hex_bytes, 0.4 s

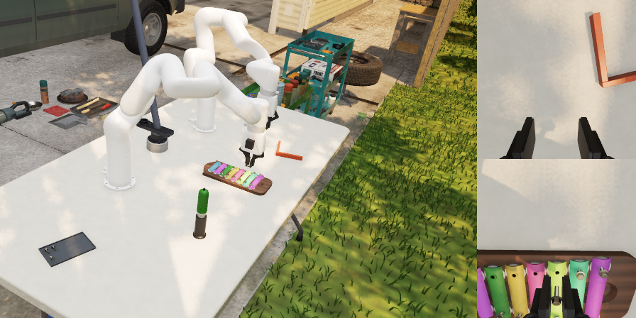R 167 933 1633, -2 100 -4, 91 0 -42, 11. L 225 860 1884, 0 100 0, 91 0 -42, 45. Camera 1010, 6 49 87, 99 -12 0

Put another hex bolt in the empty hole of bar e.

84B7FE8A68067E3810EBA8057FF8008008007FE7F8
